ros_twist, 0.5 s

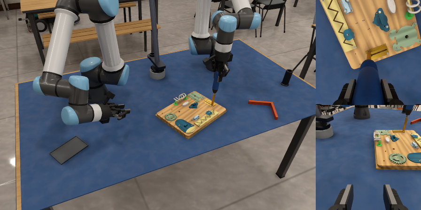R 402 -349 133, -32 86 -39, 94 34 0, 40. L 433 145 215, -1 0 -100, -100 4 1, 32. Camera 1337 -579 925, -71 31 -63, 40 92 1

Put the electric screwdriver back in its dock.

right_twist: {linear: {x: 0.000, y: 0.000, z: 0.000}, angular: {x: 0.00, y: 0.00, z: 0.00}}
right_gripper: {position: 0.040}
left_twist: {linear: {x: -0.010, y: 0.171, z: 0.111}, angular: {x: 0.01, y: 0.00, z: -0.16}}
left_gripper: {position: 0.000}
